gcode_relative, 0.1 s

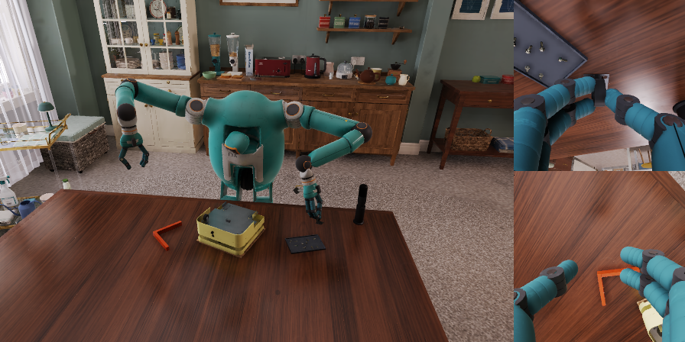R 331 -441 272, 0 0 -100, -64 77 0, 40, tips 0 -29 145, 12 28 146, -12 27 147. L 366 354 93, 18 31 -93, -86 50 0, 6, tips 0 12 145, 12 -11 146, -12 -11 146. Base. Camera 1595 201 922, -89 -8 -46, -9 100 1

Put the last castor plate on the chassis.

T1 G91 G1 X0.0 Y0.0 Z0.0 A0.0 B0.0 C0.0 S39.4
T2 G91 G1 X0.0 Y0.0 Z0.0 A0.0 B0.0 C0.0 S0.0
M100 (base) -1.5 -7.4 0.0
